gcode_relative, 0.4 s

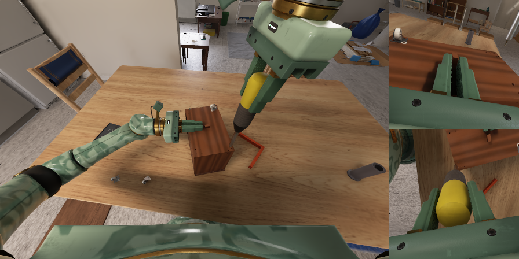R 345 -107 403, -1 9 -100, 99 13 0, 37. L 441 -17 194, 4 -100 -2, -100 -4 0, 9. Base. Head 0 54. Camera 155 0 564, 59 0 -81, 0 -100 0

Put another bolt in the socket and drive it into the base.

T1 G91 G1 X-0.3 Y0.0 Z-5.2 A0.0 B0.0 C0.0 S0.0
T2 G91 G1 X0.0 Y0.0 Z0.0 A0.0 B0.0 C0.0 S9.6
